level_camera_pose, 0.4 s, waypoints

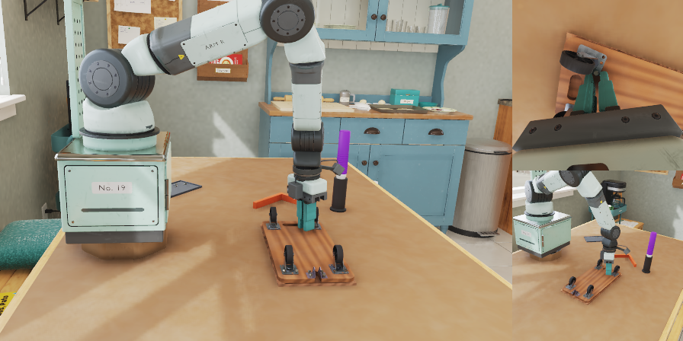R 142 422 1076, 6 100 3, 56 -1 -83, 11. Camera 453, 1 26 97, 100 -4 0
R535606519506600503556499417011

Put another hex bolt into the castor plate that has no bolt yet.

R534599520506600502556499417011
